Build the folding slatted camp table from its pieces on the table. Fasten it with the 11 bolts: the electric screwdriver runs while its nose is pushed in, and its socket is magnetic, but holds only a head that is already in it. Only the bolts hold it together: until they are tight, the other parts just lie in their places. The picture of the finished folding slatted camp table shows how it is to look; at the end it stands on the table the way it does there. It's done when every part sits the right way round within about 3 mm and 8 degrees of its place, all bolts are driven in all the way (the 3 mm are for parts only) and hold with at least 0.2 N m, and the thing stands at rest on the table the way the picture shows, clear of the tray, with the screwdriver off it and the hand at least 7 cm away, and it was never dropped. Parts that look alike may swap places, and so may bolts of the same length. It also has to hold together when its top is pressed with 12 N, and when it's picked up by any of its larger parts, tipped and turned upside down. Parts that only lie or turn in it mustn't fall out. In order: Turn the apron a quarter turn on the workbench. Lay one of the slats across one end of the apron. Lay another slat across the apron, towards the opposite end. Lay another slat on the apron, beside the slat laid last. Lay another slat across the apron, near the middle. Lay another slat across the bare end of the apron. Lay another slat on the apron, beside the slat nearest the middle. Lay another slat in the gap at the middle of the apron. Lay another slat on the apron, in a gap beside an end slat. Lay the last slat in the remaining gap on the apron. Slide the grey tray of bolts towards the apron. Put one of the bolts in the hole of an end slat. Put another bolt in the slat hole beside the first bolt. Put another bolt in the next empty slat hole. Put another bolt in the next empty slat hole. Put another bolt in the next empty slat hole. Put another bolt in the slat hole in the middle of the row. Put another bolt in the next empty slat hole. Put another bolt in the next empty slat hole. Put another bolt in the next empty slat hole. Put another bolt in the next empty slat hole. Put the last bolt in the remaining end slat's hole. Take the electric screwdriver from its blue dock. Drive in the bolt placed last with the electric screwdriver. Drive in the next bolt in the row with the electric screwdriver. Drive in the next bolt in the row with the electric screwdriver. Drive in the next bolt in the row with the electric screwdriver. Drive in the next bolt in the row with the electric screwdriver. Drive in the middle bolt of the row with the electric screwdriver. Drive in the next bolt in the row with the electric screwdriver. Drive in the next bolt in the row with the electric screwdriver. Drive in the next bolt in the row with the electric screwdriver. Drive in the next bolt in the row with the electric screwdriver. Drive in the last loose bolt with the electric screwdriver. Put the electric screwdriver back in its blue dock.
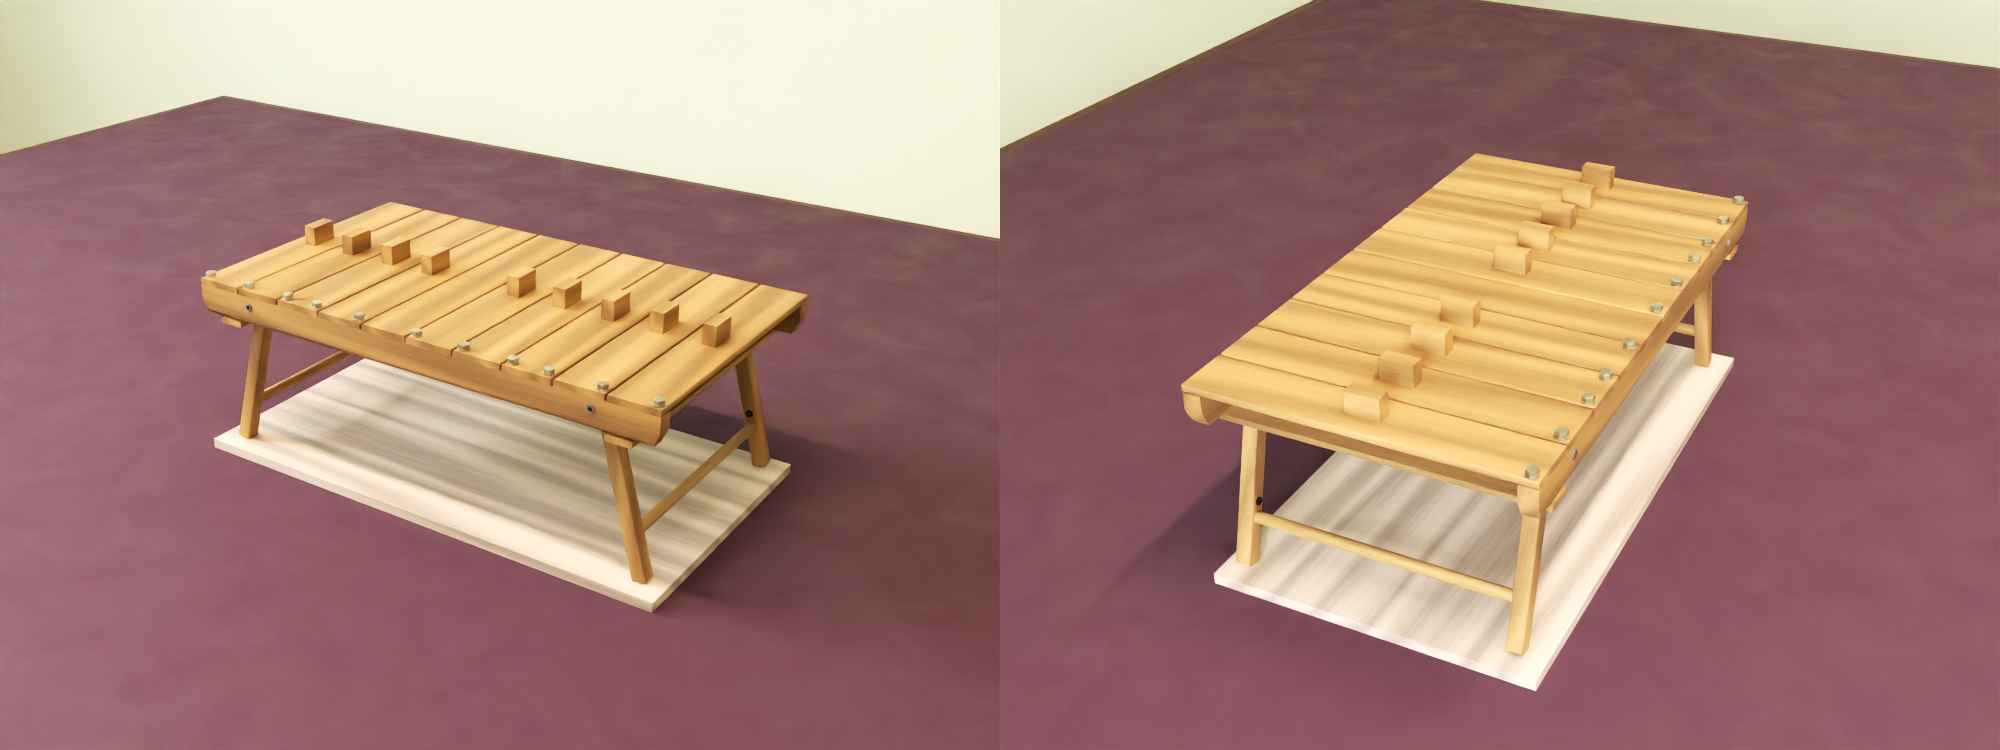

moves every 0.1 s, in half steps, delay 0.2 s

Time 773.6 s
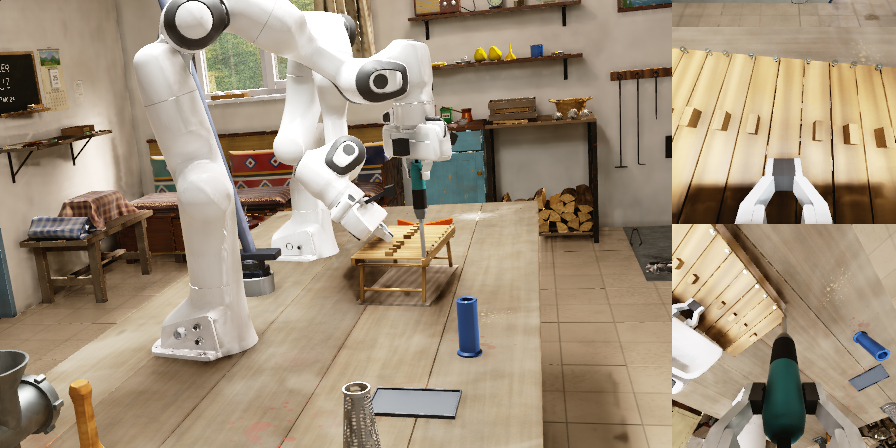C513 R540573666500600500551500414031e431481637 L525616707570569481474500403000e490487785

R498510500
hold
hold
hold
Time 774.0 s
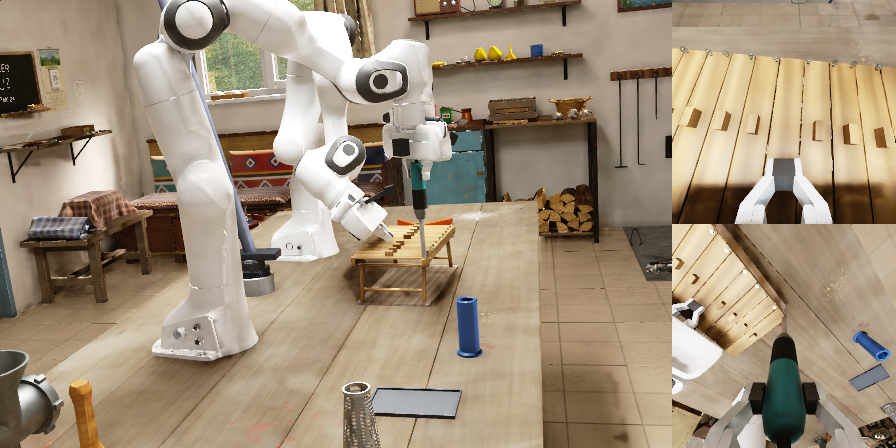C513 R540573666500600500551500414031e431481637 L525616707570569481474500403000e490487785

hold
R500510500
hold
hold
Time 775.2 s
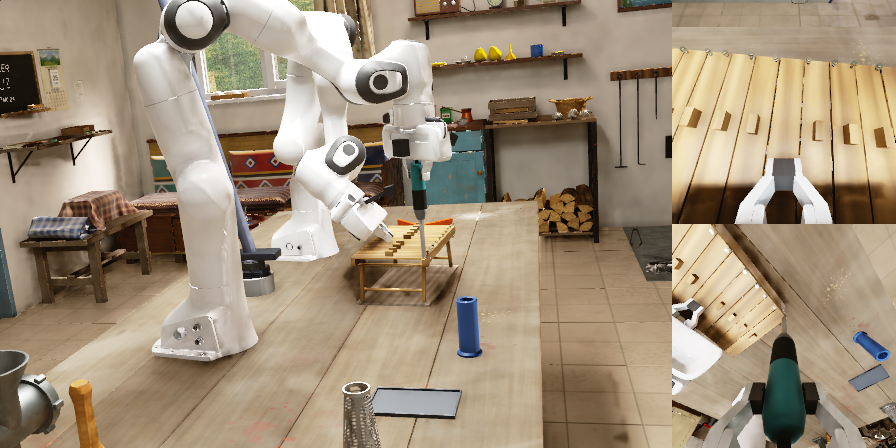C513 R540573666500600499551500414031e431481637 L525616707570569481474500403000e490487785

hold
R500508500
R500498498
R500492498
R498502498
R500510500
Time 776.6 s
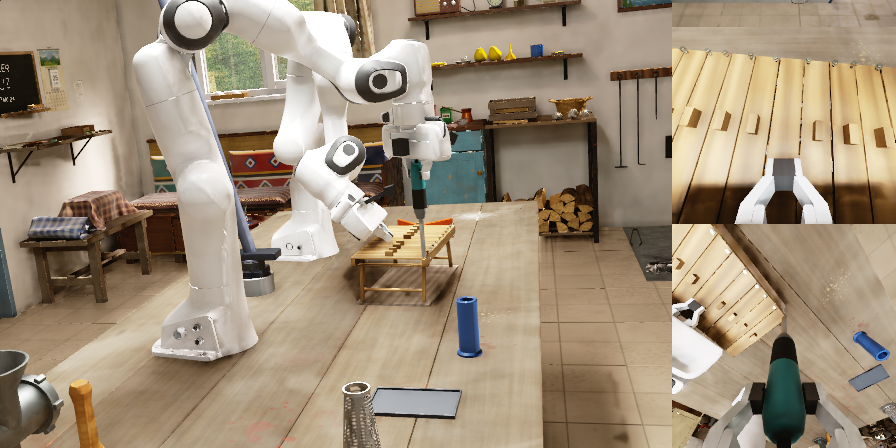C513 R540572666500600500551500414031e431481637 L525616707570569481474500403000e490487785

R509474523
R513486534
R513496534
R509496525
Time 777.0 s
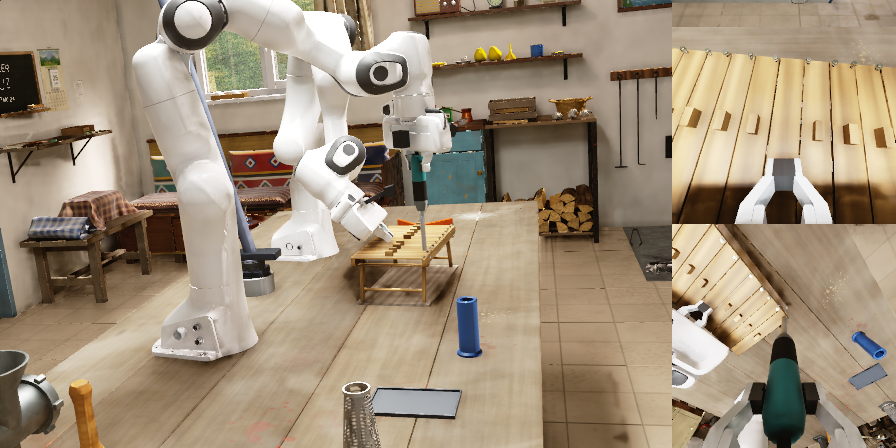C513 R541568669500600500551500414031e430481637 L525616707570569481474500403000e490487785

R505496513
hold
hold
hold
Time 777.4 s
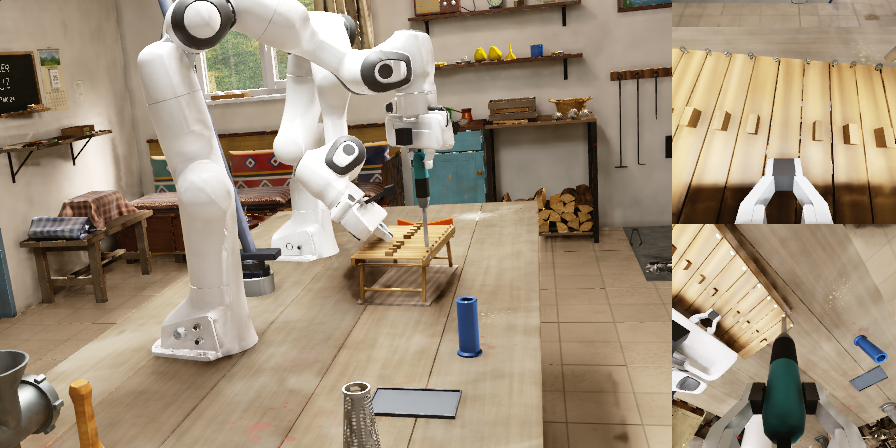C513 R543568673500600500551500414031e433482638 L525616707570569481474500403000e490487785

hold
hold
hold
hold
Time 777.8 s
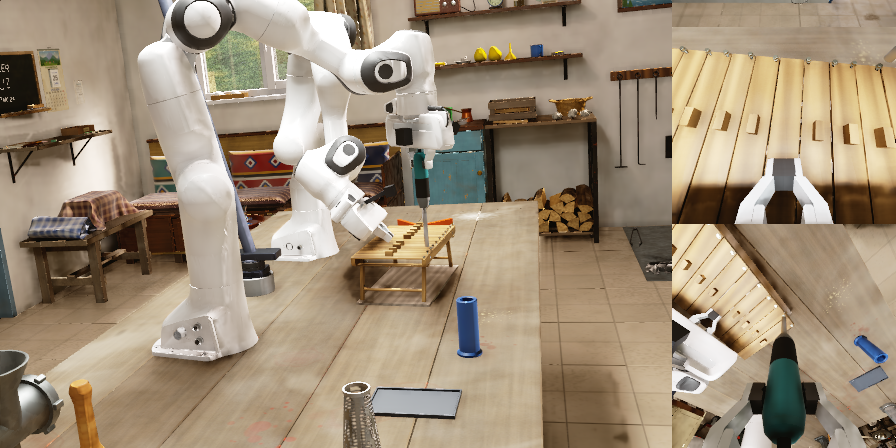C513 R543568673500600500551500414031e433482638 L525616707570569481474500403000e490487785

hold
hold
hold
hold
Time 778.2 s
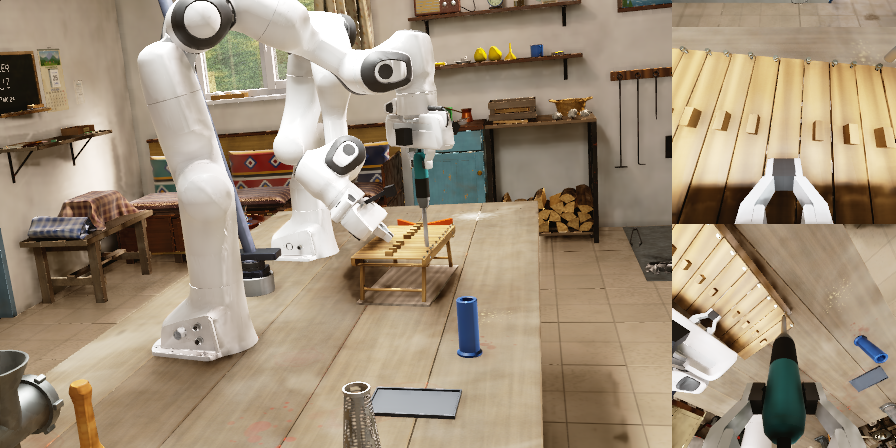C513 R543568673500600500551500414031e433482638 L525616707570569481474500403000e490487785

hold
hold
hold
hold
hold
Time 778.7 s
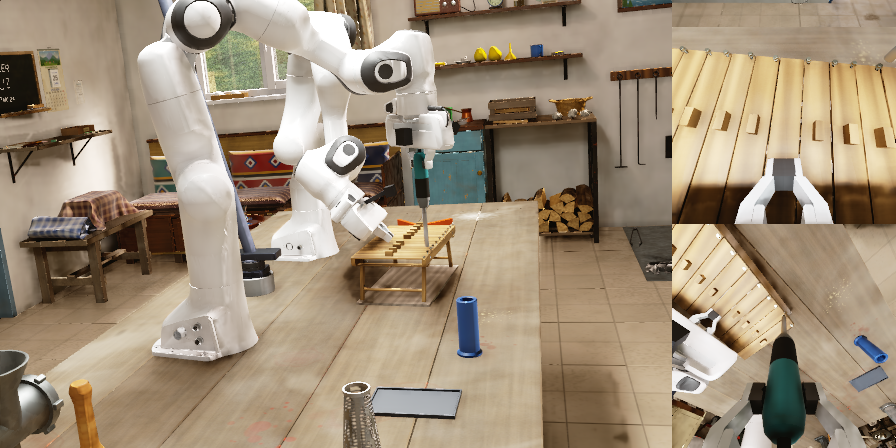C513 R543568673500600500551500414031e433482638 L525616707570569481474500403000e490487785

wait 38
R500500500
R500504500
R500506500
R500508502
R500508502
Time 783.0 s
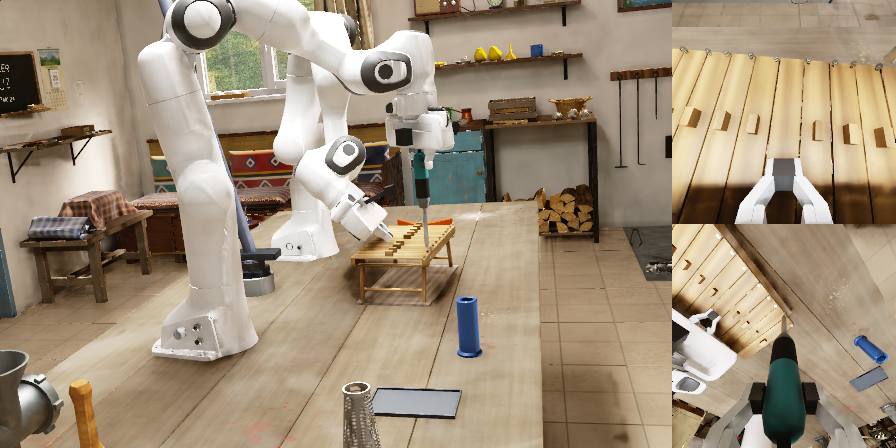C513 R543568673500600500551500414031e433482638 L525616707570569481474500403000e490487785

R500508500
R500508500
R500508500
R500510500
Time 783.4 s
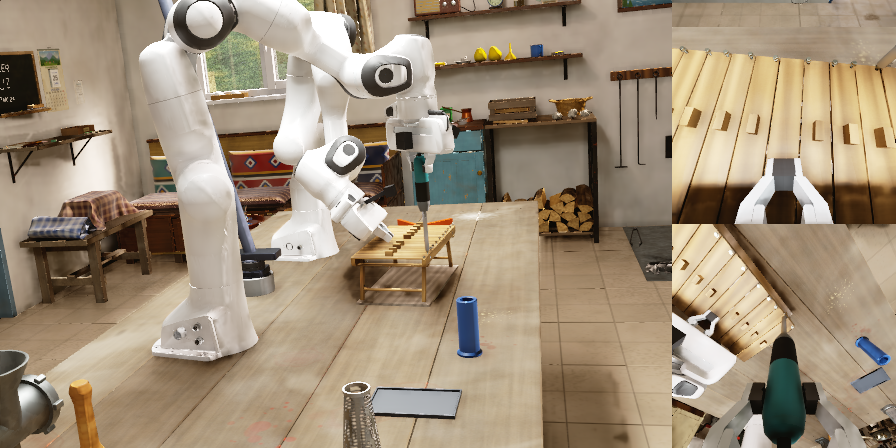C513 R543570674500600500551500414031e434482638 L525616707570569481474500403000e490487785

R502510500
R500512500
R500512500
R500512500
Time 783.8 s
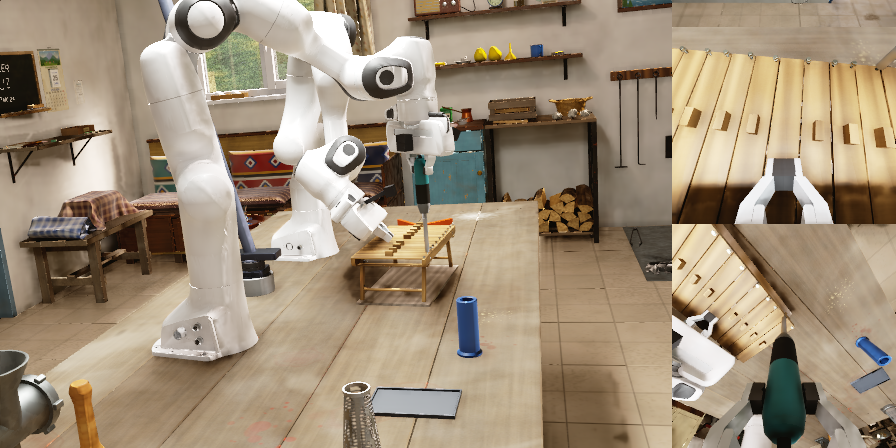C513 R543571673500600499551500414031e435482639 L525616707570569481474500403000e490487785

hold
hold
hold
R498512500
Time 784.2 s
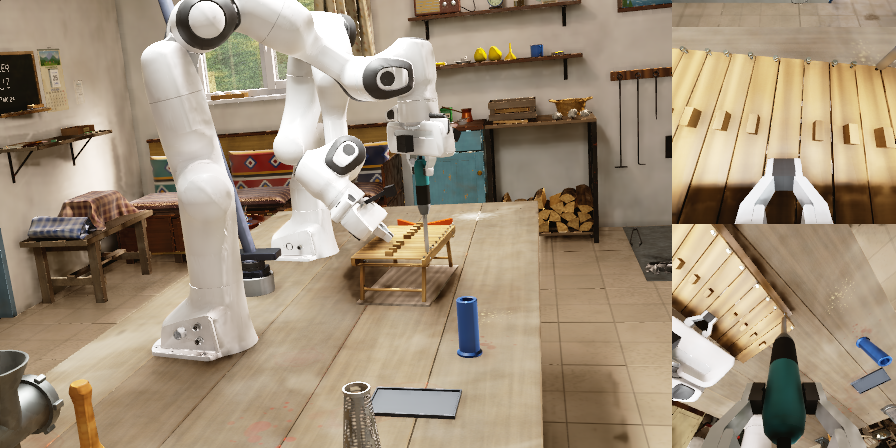C513 R543572673499600499551500414031e435482639 L525616707570569481474500403000e490487785

hold
hold
hold
hold
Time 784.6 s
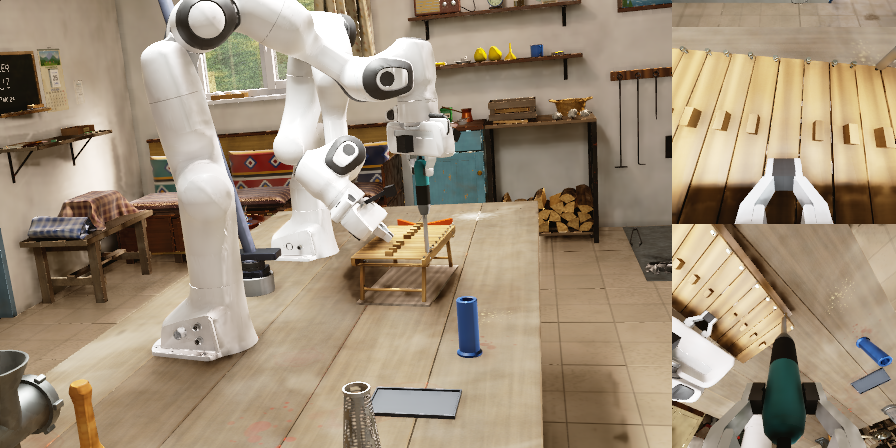C513 R543572673500600499551500414031e435482639 L525616707570569481474500403000e490487785

hold
hold
hold
hold
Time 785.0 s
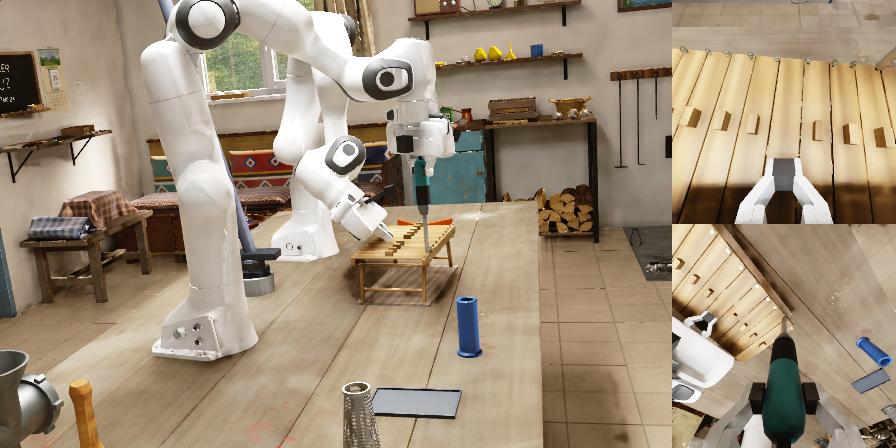C513 R543572673500600499551500414031e435482639 L525616707570569481474500403000e490487785

hold
hold
hold
R500510500
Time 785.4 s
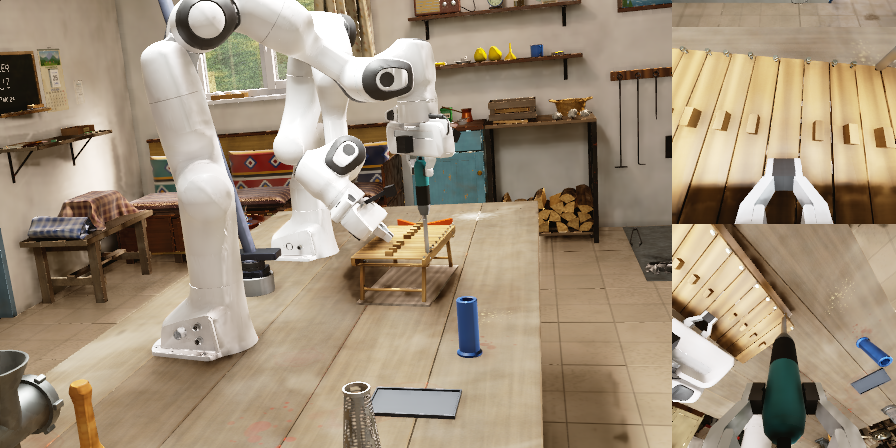C513 R543572673500600499551500414031e435482639 L525616707570569481474500403000e490487785

hold
hold
hold
R500510500
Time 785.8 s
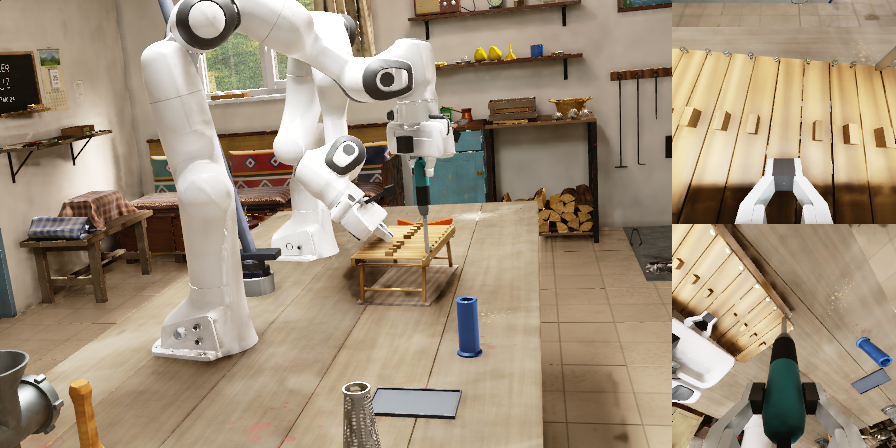C513 R543572673500600499551500414031e435482639 L525616707570569481474500403000e490487785

hold
hold
hold
hold
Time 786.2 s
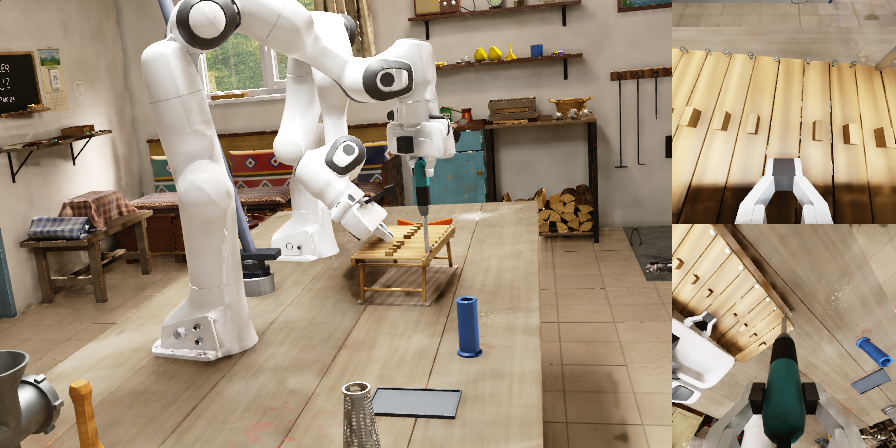C513 R543572673499600499551500414031e435482639 L525616707570569481474500403000e490487785

hold
R500510500
hold
hold
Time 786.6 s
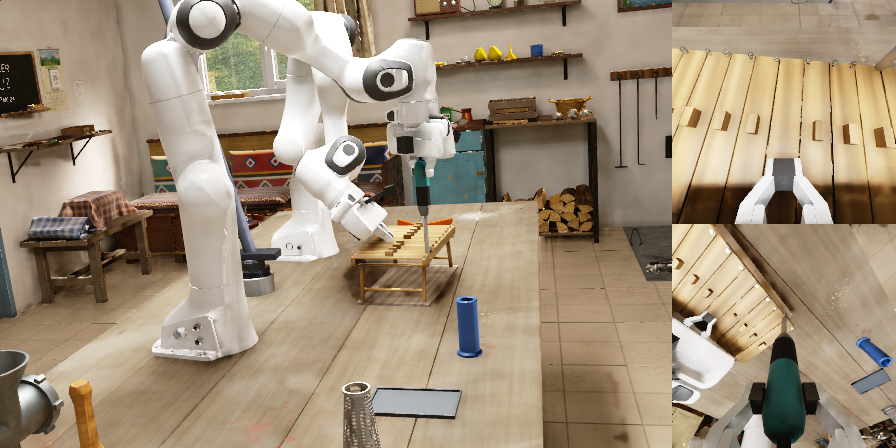C513 R543573673500600499551500414031e435482639 L525616707570569481474500403000e490487785

R498510500
hold
hold
hold
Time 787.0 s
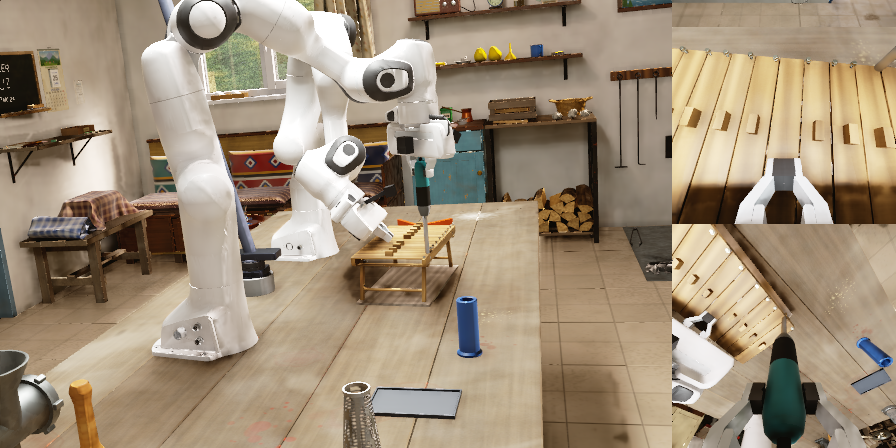C513 R543573673499600499551500414031e435482639 L525616707570569481474500403000e490487785

R500510500
hold
hold
hold
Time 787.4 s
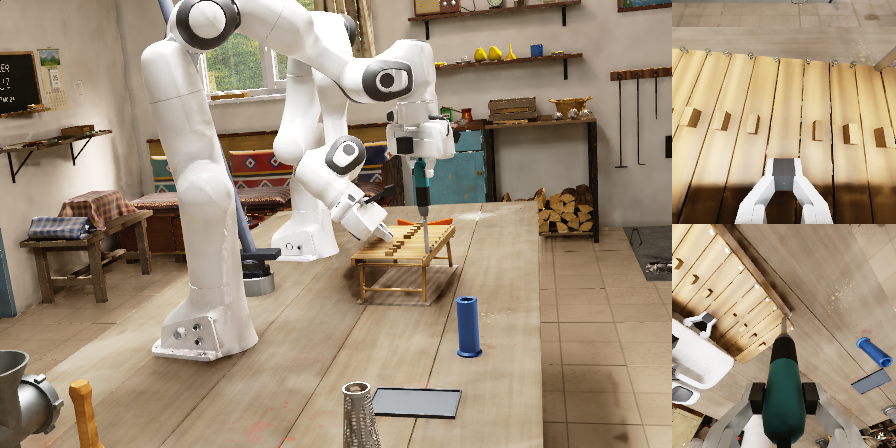C513 R543573673500600499551500414031e435482639 L525616707570569481474500403000e490487785

hold
hold
hold
hold
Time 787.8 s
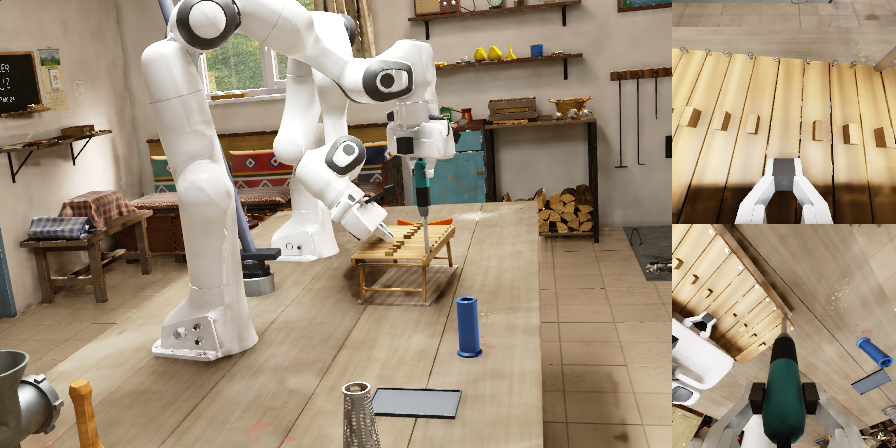C513 R543573673500600499551500414031e435482639 L525616707570569481474500403000e490487785

hold
R498510500
hold
hold
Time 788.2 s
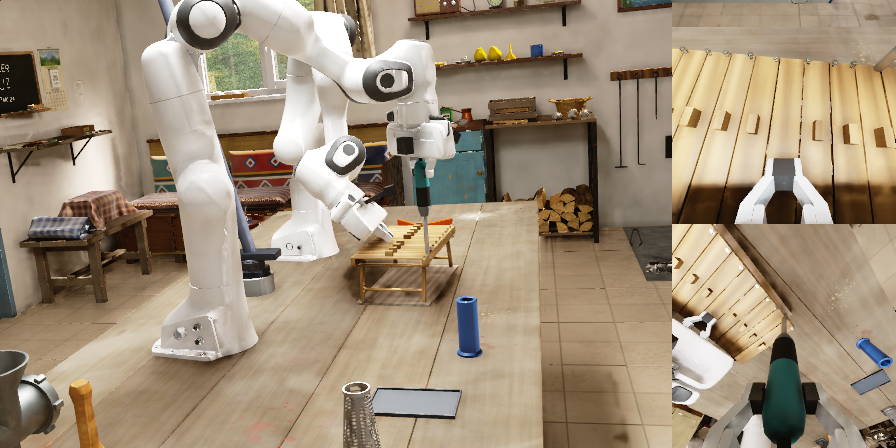C513 R543573673500600499551500414031e435482639 L525616707570569481474500403000e490487785

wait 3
R500504500
R500494500
R500494500
R498506500
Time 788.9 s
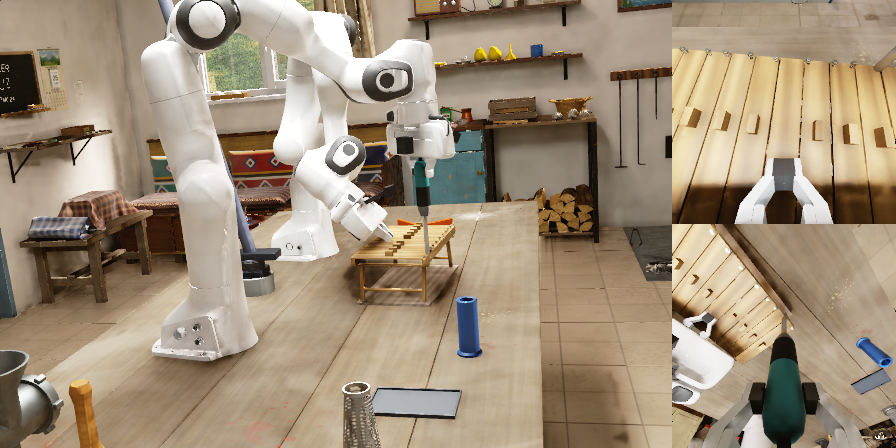C513 R543573673500600499551500414031e435482639 L525616707570569481474500403000e490487785

R500512500
R500514500
R500512500
hold
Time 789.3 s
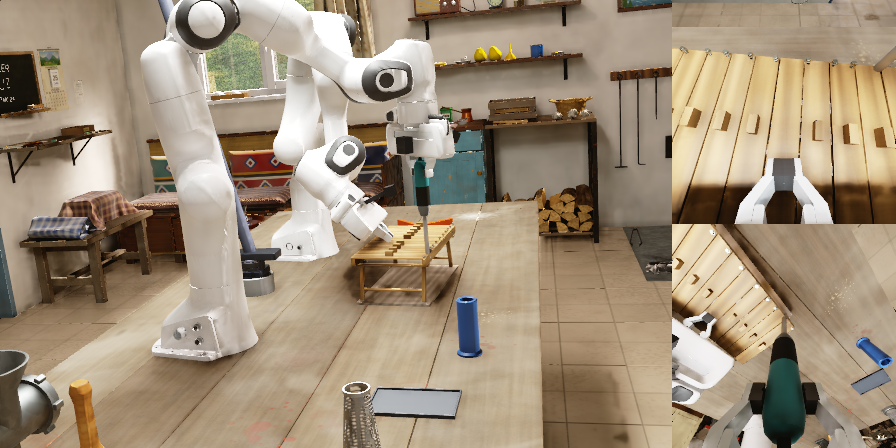C513 R543573673500600499551499414031e435482639 L525616707570569481474500403000e490487785

R500506500
R500496500
R498486500
R500478502
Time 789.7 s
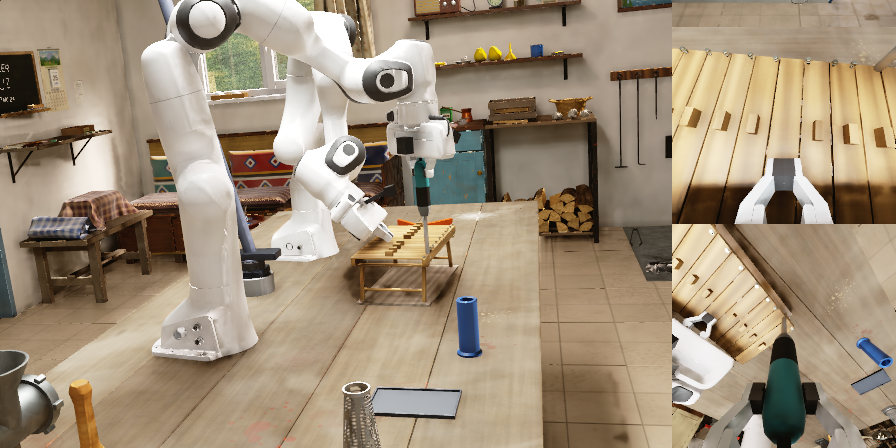C513 R543573673500600499551500414031e435482639 L525616707570569481474500403000e490487785

R505474513
R512478528
R512490536
R511494530
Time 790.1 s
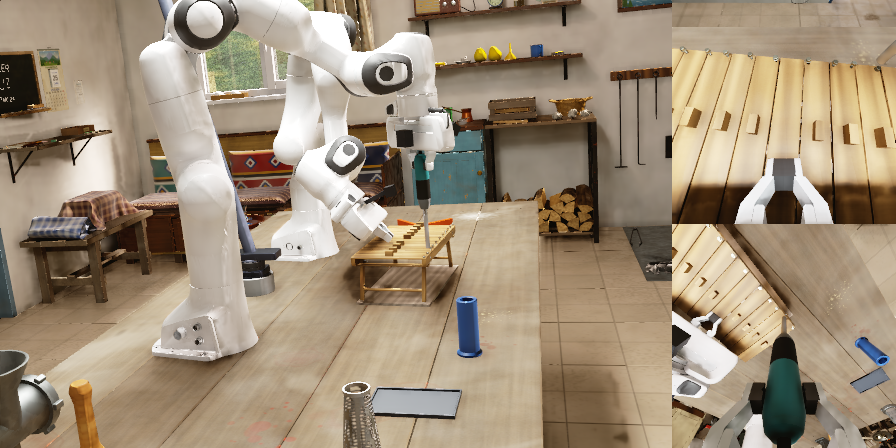C513 R543569675500600500551500414031e434482639 L525616707570569481474500403000e490487785

R509496521
hold
hold
hold
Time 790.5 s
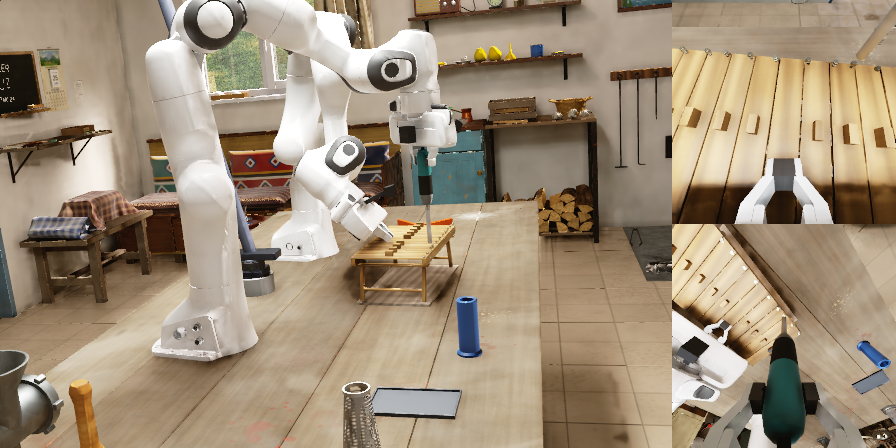C513 R545568681500600500551500414031e438482640 L525616707570569481474500403000e490487785

hold
hold
hold
hold
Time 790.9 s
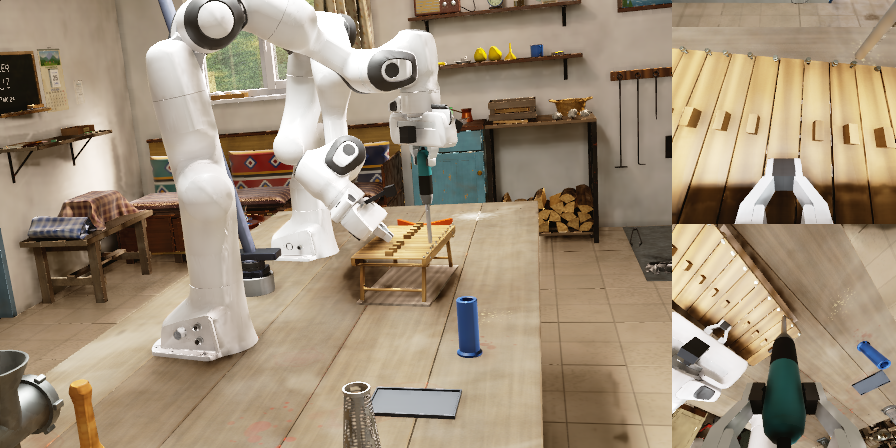C513 R545568681500600500551500414031e438482640 L525616707570569481474500403000e490487785

hold
hold
hold
hold
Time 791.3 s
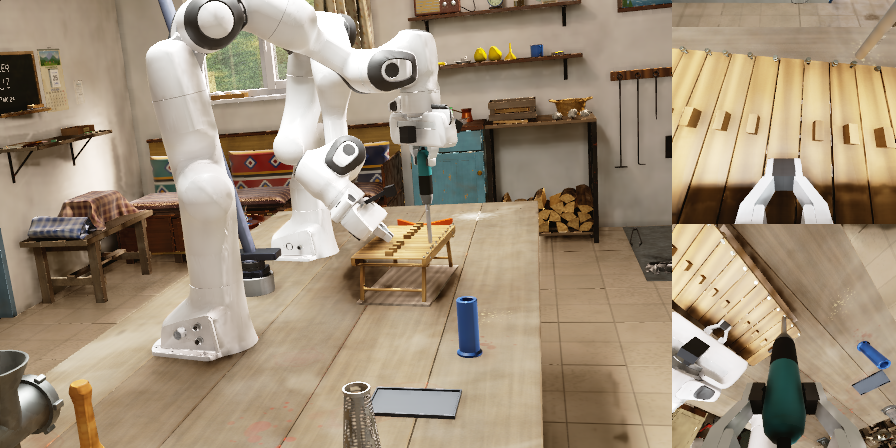C513 R545568681500600500551500414031e438482640 L525616707570569481474500403000e490487785

hold
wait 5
R500502500
R500506500
R500508498
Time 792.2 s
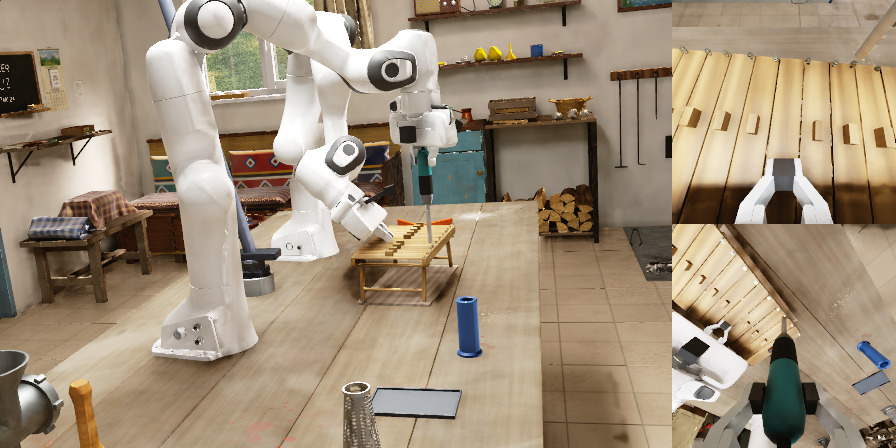C513 R545568681500600500551500414031e438482640 L525616707570569481474500403000e490487785

R500508498
R500508498
R500508500
R502508500
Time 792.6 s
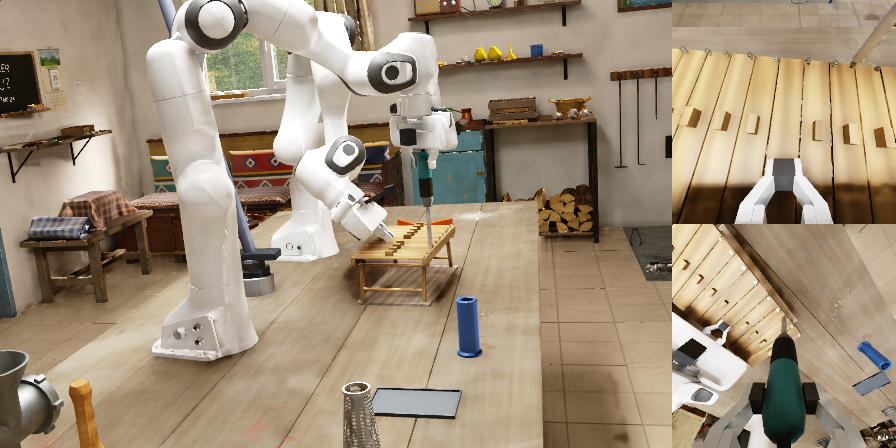C513 R545569681500600500551500414031e438482640 L525616707570569481474500403000e490487785

R500510500
R500514500
R500514500
R500514500
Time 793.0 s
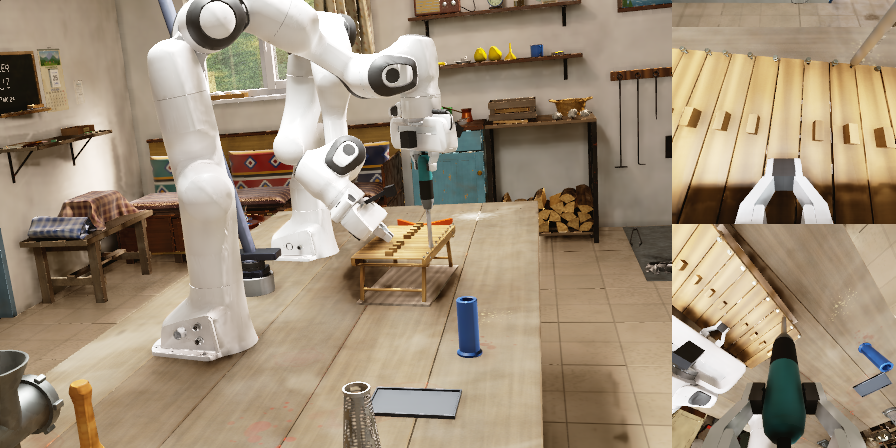C513 R546571681500600500551500414031e439482640 L525616707570569481474500403000e490487785

R500514498
R498512500
hold
hold
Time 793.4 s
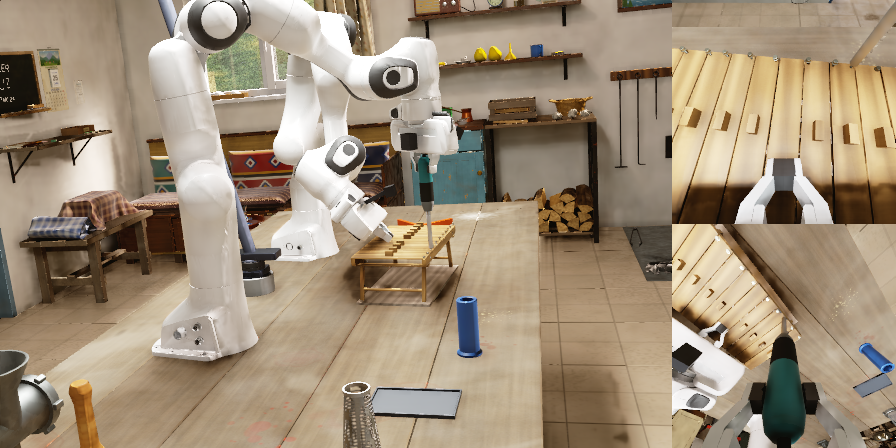C513 R546572681500600500551500414031e440482640 L525616707570569481474500403000e490487785

hold
hold
hold
R500512498
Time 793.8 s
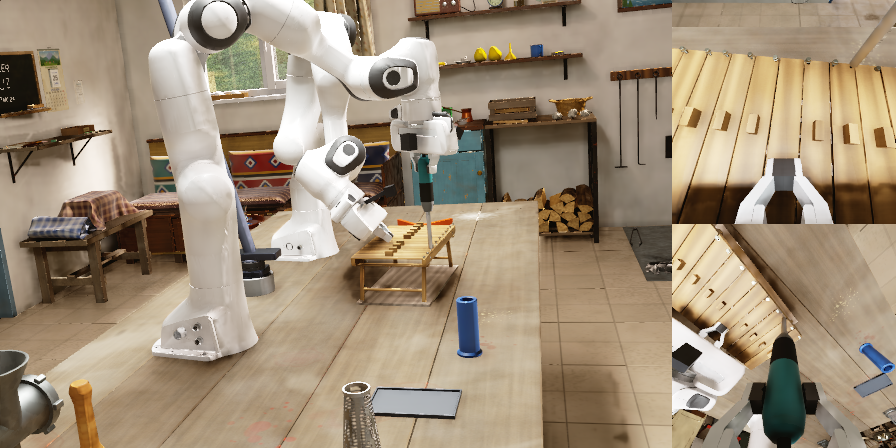C513 R546572681500600500551500414031e440482640 L525616707570569481474500403000e490487785

hold
hold
hold
hold
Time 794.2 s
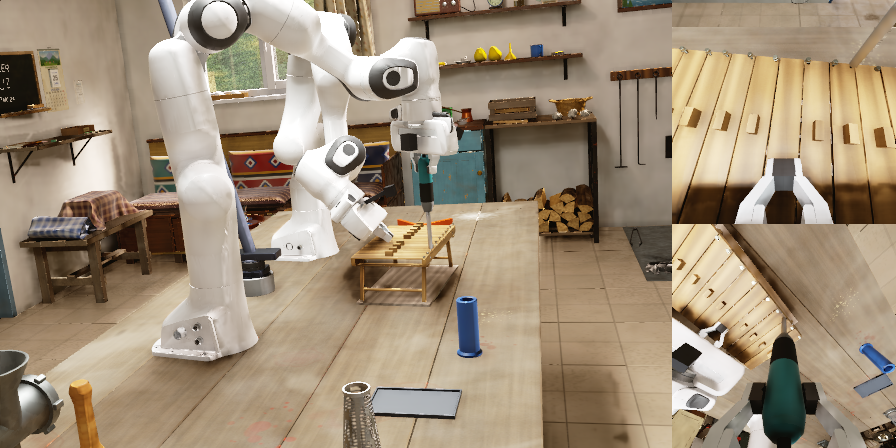C513 R546572681500600500551500414031e440482640 L525616707570569481474500403000e490487785

hold
hold
hold
hold
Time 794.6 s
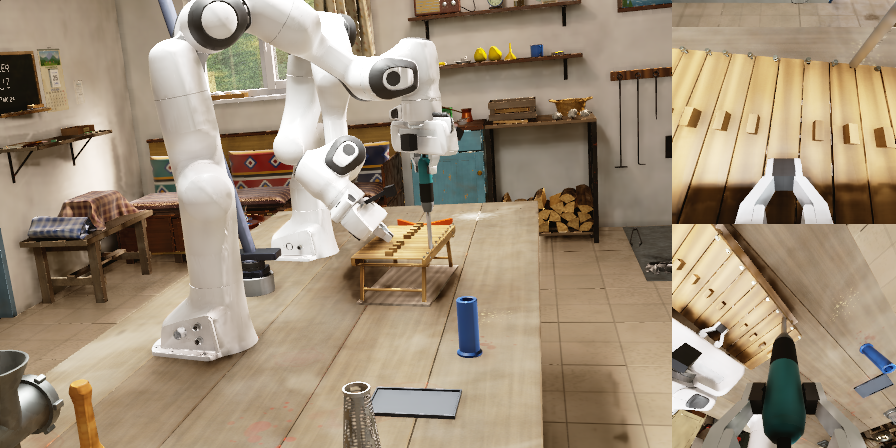C513 R546572681500600500551500414031e440482640 L525616707570569481474500403000e490487785

hold
R498510500
hold
hold
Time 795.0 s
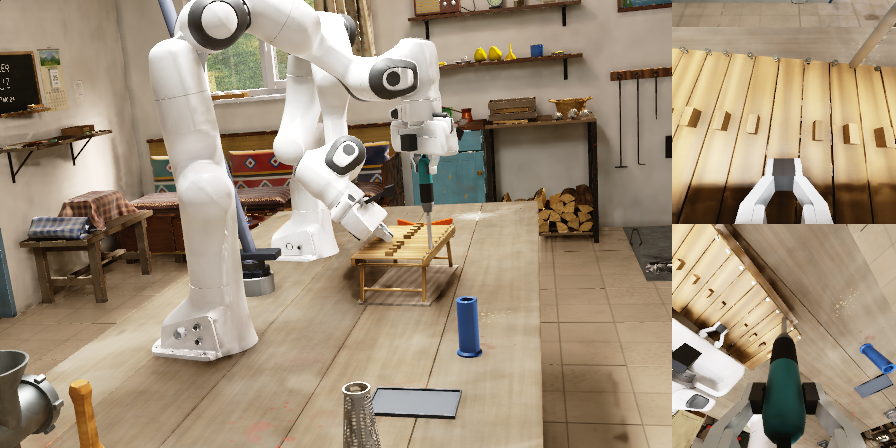C513 R546572680500600500551500414031e440482640 L525616707570569481474500403000e490487785

R500510500
hold
hold
hold
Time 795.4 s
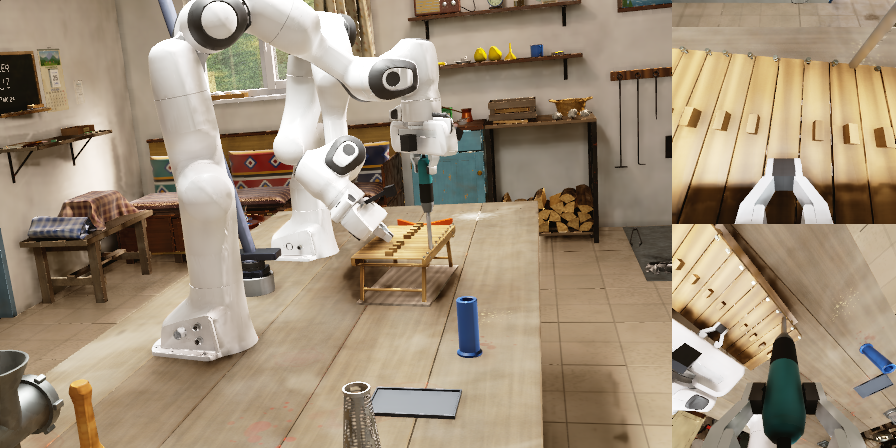C513 R546572681500600500551500414031e440482640 L525616707570569481474500403000e490487785

hold
hold
R500510500
hold
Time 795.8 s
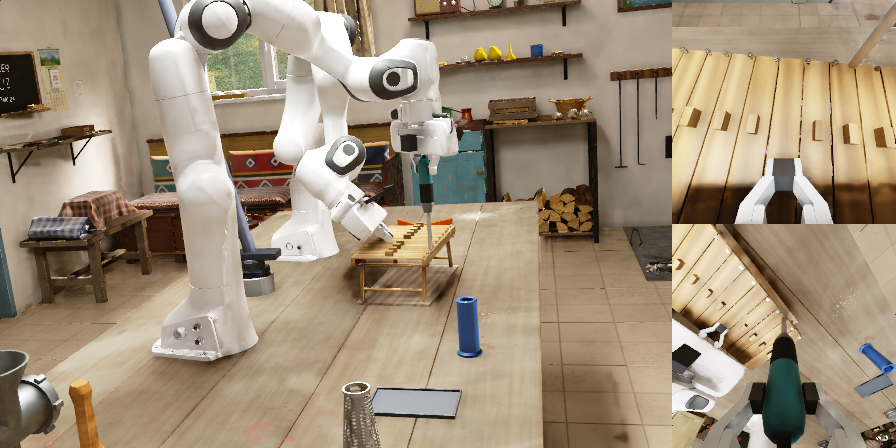C513 R546573681500600500551500414031e440482640 L525616707570569481474500403000e490487785

hold
hold
hold
R500510498
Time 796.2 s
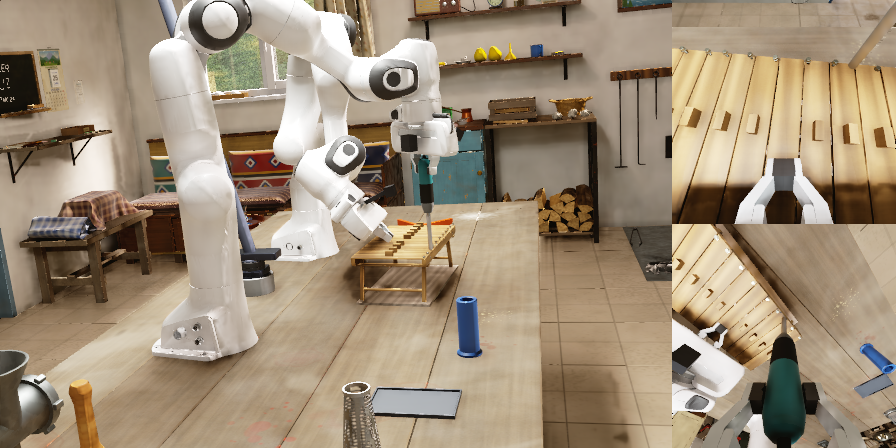C513 R546573681500600500551500414031e440482641 L525616707570569481474500403000e490487785

hold
hold
hold
R498510500
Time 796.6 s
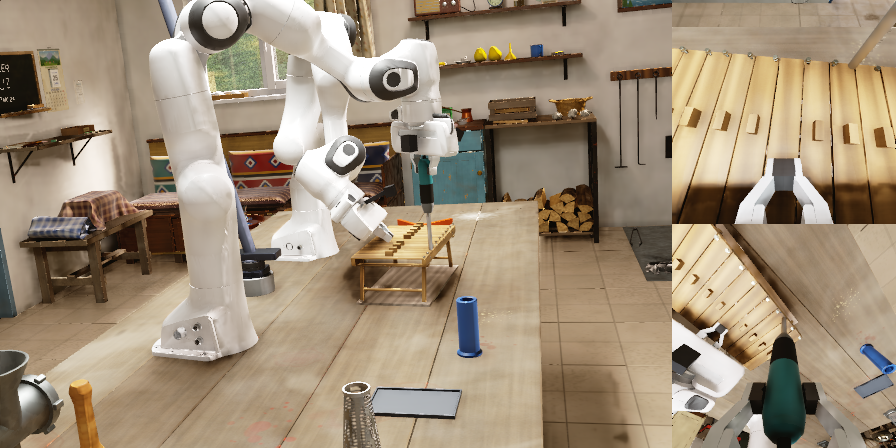C513 R546573681500600500551500414031e440482640 L525616707570569481474500403000e490487785

hold
hold
hold
hold
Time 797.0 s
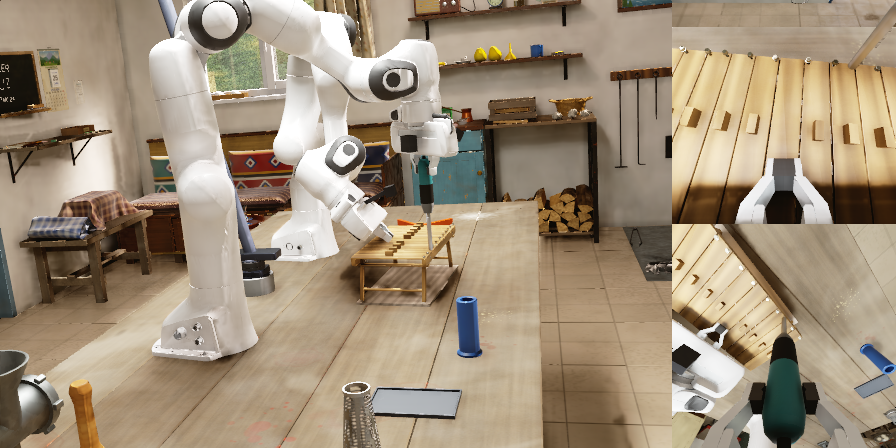C513 R546573681500600500551500414031e440482640 L525616707570569481474500403000e490487785

hold
hold
hold
hold
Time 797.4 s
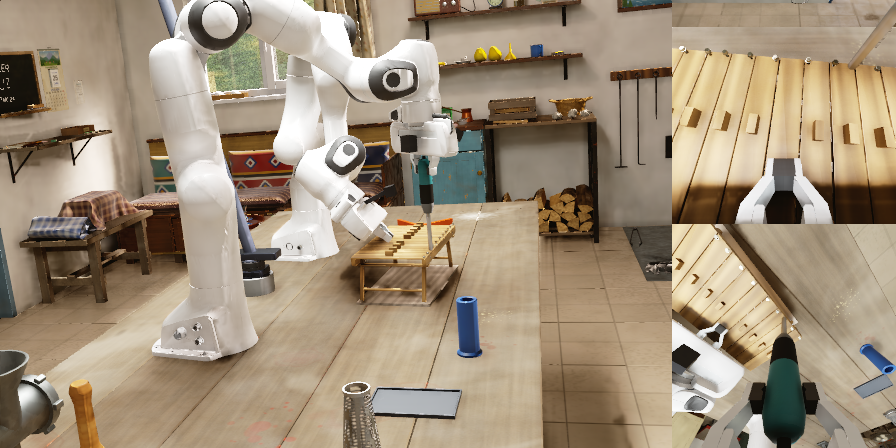C513 R546573681500600500552500415031e440482641 L525616707570569481474500403000e490487785

hold
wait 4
R500500500
R500492500
R500498498
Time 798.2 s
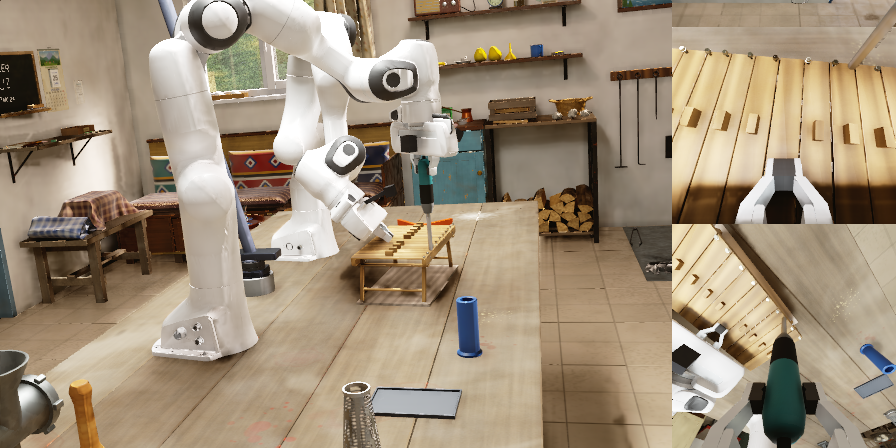C513 R546573681500600500551500414031e440482640 L525616707570569481474500403000e490487785

R498510498
R500514500
R500514500
hold
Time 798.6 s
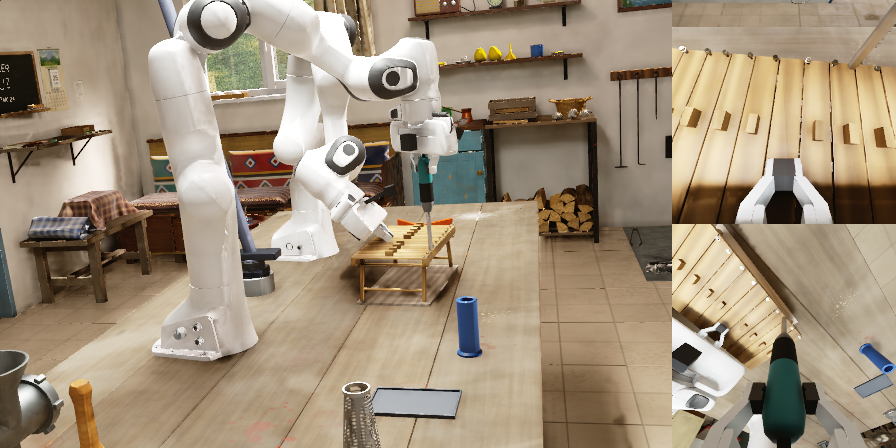C513 R546572680500600500551500414031e439482640 L525616707570569481474500403000e490487785

hold
R498502500
R498494500
R500486500
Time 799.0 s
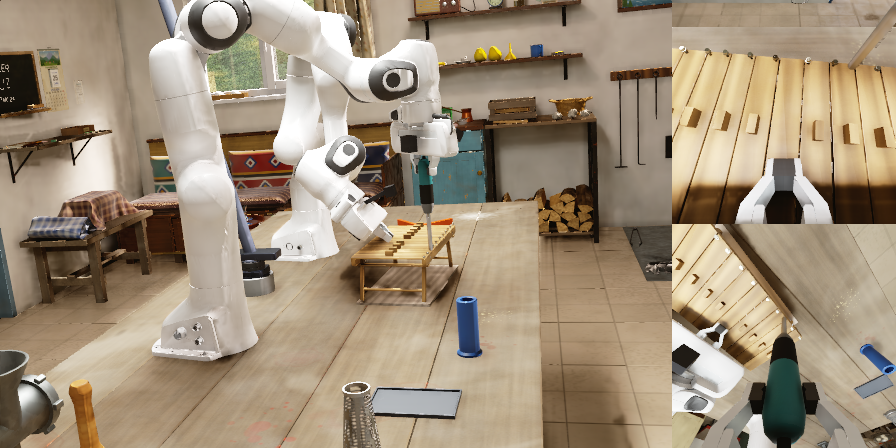C513 R546573681500600500551500414031e440482640 L525616707570569481474500403000e490487785

R502480502
R507474513
R509480523
R509492525
